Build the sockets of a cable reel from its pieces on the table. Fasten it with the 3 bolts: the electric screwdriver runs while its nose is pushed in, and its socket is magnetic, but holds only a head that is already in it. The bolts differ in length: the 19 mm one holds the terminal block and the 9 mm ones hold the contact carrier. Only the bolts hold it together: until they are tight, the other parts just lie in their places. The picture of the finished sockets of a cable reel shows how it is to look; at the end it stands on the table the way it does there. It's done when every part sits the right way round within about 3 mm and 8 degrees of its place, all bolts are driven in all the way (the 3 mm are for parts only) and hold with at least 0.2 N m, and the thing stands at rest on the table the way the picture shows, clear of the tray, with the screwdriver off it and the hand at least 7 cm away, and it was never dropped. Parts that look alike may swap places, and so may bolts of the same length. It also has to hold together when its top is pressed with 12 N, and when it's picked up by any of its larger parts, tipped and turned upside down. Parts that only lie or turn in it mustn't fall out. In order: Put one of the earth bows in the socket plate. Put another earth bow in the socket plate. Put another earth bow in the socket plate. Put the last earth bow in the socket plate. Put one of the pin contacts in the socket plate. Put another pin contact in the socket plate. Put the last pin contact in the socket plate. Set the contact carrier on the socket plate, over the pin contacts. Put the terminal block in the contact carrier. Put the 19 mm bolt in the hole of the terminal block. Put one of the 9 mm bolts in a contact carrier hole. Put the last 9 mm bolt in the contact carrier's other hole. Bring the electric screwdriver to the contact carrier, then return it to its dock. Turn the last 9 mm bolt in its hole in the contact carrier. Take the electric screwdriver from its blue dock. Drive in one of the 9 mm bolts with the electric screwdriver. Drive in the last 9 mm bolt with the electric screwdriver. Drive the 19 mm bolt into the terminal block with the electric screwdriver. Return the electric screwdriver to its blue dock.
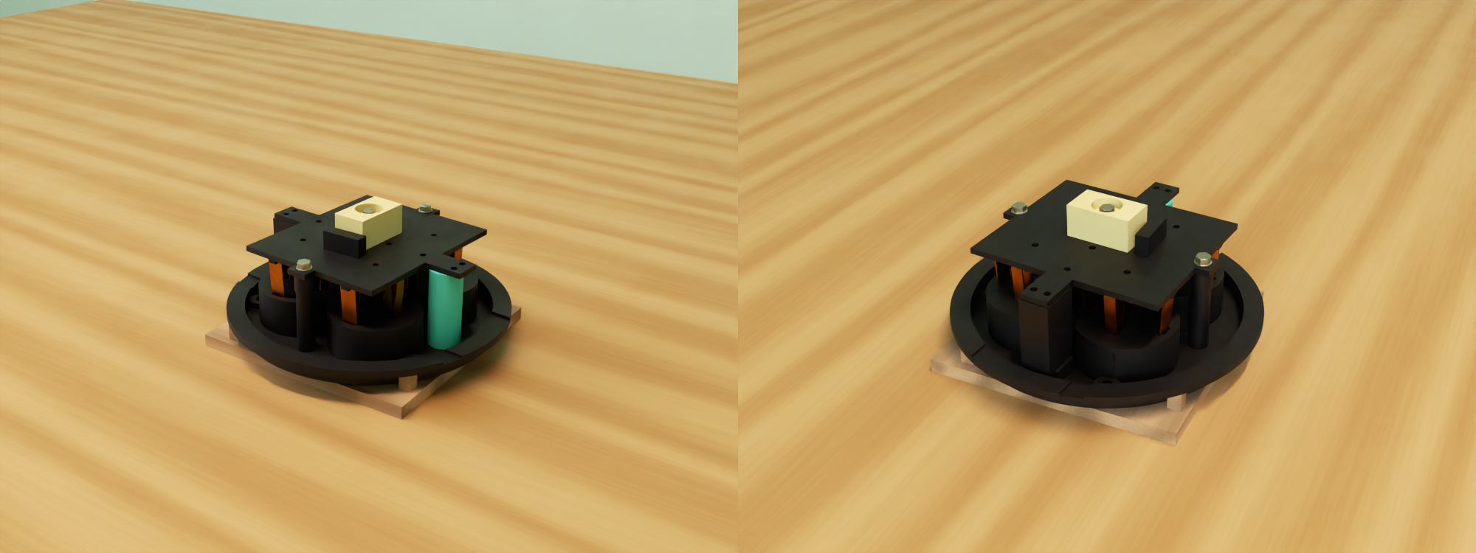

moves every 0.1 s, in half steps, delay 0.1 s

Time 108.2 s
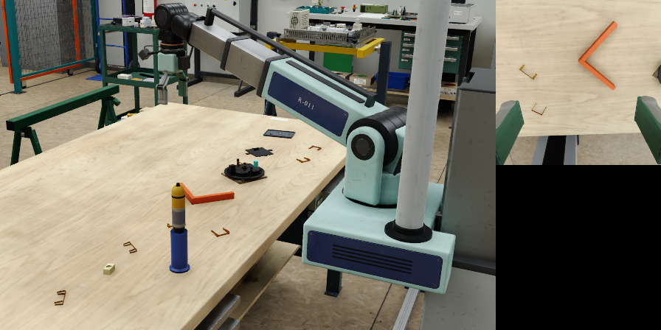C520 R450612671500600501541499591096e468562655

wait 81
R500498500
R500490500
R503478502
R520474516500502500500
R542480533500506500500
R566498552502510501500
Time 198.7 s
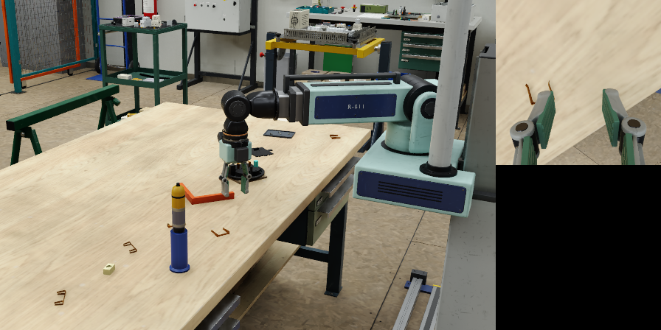C520 R493662629499600503588499547044e517605629

R475508399517478511500
R482514422513482510500
R489520453508488506500
R495520478
hold
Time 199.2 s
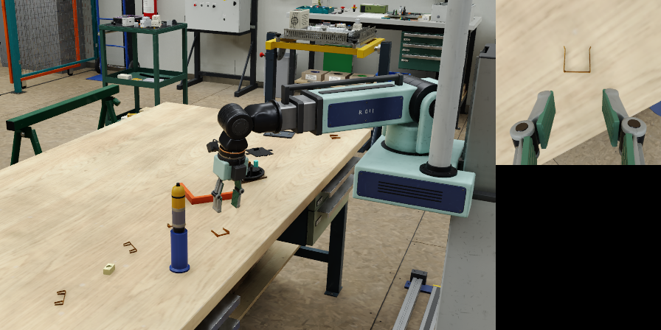C520 R489665612491599514581499558044e517608613

hold
R500500500
hold
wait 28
R500502500
R499510502500502500500
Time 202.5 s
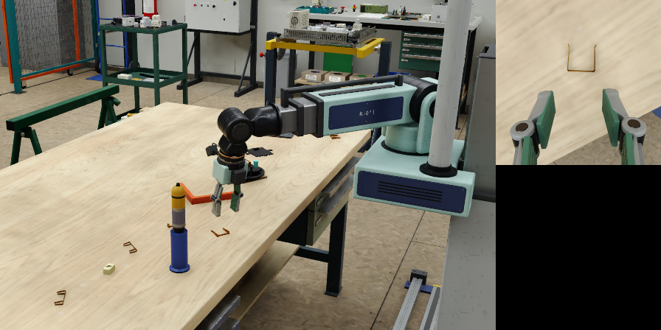C520 R488666611491599513581499558044e516609613

R499528502500504500500
R496552505500506500500
R498570506500508497500
R499578507500508497500
R501570508500508497500
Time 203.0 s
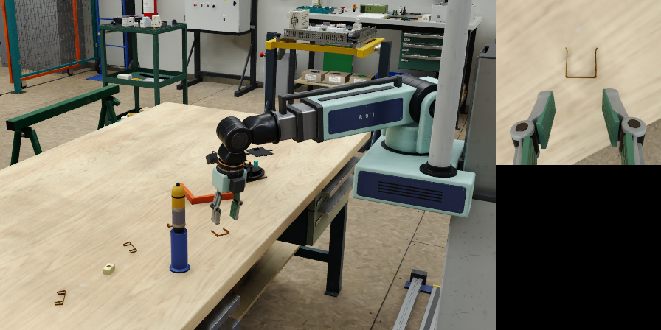C520 R488675612492599514583499555044e515617613

R501550506
R500526503500504500500
hold
hold
hold
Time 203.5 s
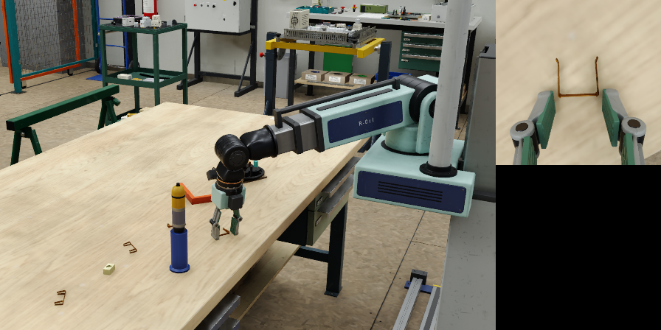C520 R488683613493599514585498552044e515622613

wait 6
R500500500500500500487
hold
hold
hold
hold
hold
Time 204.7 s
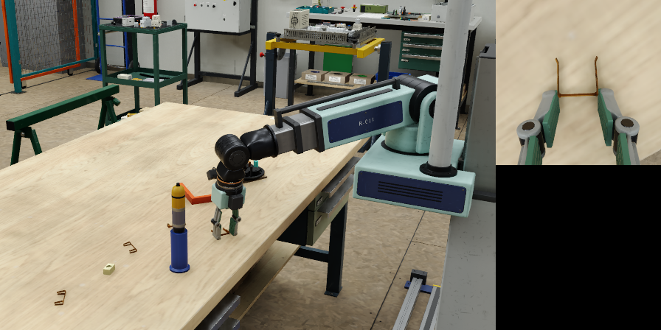C520 R488683613493599514585498552036e515622613

R500502500500500500494
hold
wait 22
R500494500
R500482500
R501464511496504499500
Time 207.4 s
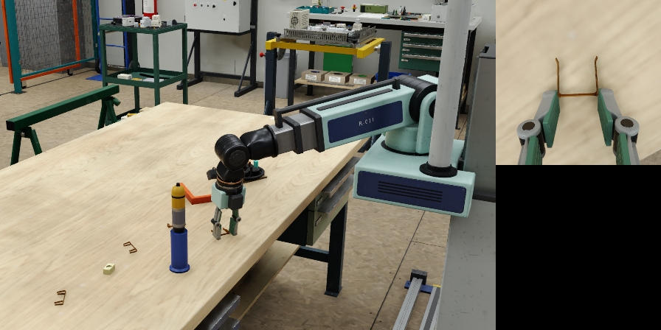C520 R488682613493599514585498552036e515622613

R505444527491510495500
R508432545483518492500
R510426559477526487500
R511428567474530487500
R511430573472532488500
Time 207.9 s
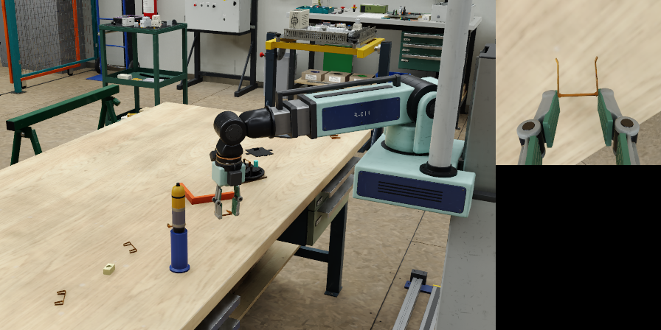C520 R490668622500600502591499541036e513610626

R512436576470532489500
R514442580467534490500
R514452580466536491500
R514460582465536493500
R514468582465536495500
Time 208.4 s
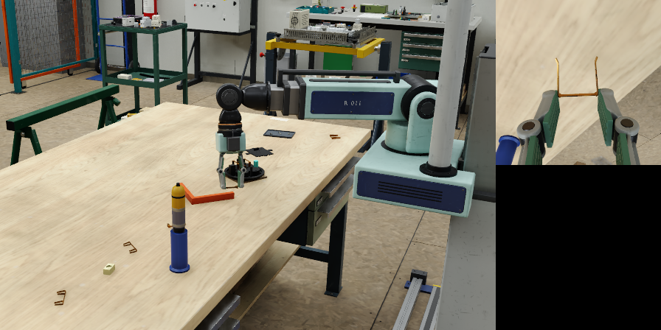C520 R492656638505597477599499517036e515602651

R513474584464536497500
R511480586464536500500
R511486586464536500500
R511490586465536503500
R510492584465538505500
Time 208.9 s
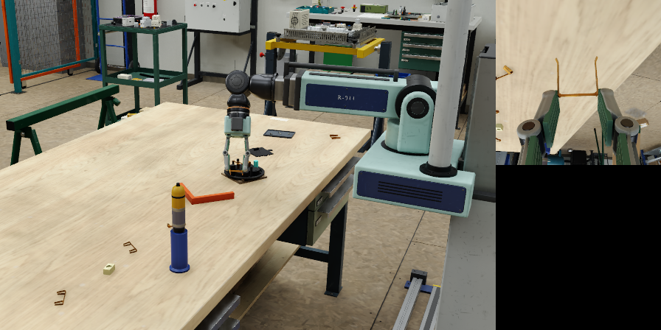C520 R495652656496587452600499490036e521603677

R510496587465538508500
R510498587465538508500
R510500587466536511500
R510500587466536514500
R510502590466538517500
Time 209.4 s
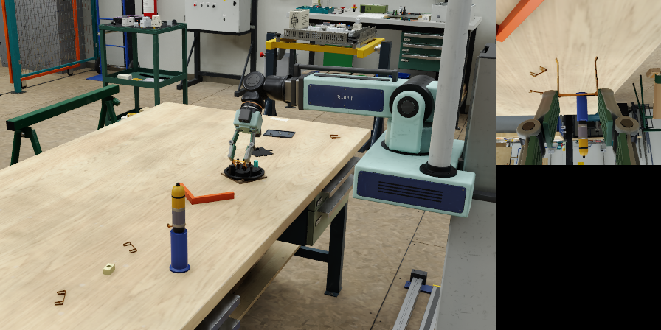C520 R497651675474571435593500463036e533609699

R509504591466538517500
R511506593468538518500
R509508591468538521500
R511512593471540523500
R511516593470540525500
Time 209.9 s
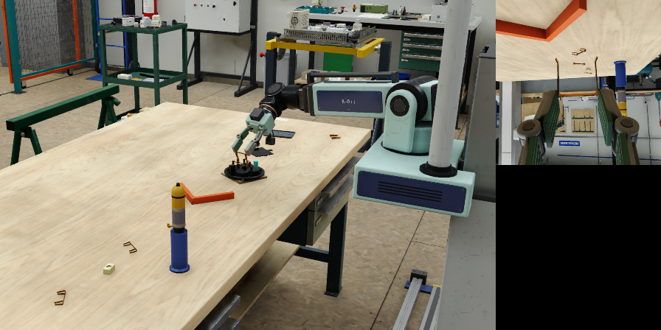C520 R499653694446548431579500439036e547621716

R510520594473540527500
R510524594473538527500
R509526591478536528500
R510528584480534525500
R508528565487528520500
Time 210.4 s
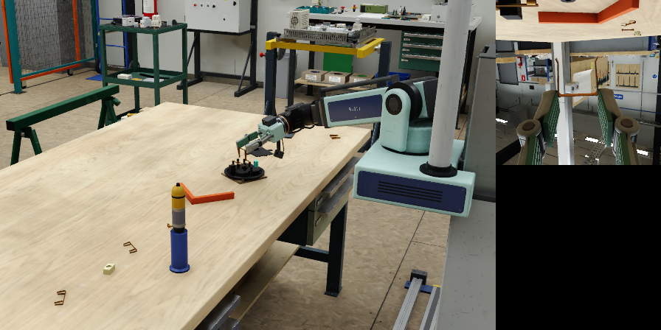C520 R501658714421522443559501419036e560637727

R505526539492518514500
R502520520
hold
hold
hold
